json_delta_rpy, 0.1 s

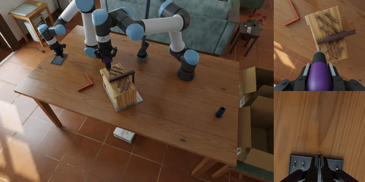R 272 -667 64, -6 22 -97, 98 20 -1, 2. L 503 -64 415, 0 0 -100, -50 86 0, 35. Camera 1204 376 1169, -57 -20 -80, -34 94 0

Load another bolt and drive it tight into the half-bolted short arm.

{"right": {"position": {"x": 9.8, "y": 21.6, "z": 2.5}, "rotation": {"roll": 3.0, "pitch": 0.9, "yaw": 0.3}, "grip": 0.00}, "left": {"position": {"x": -4.7, "y": -21.3, "z": 4.9}, "grip": 0.30}}
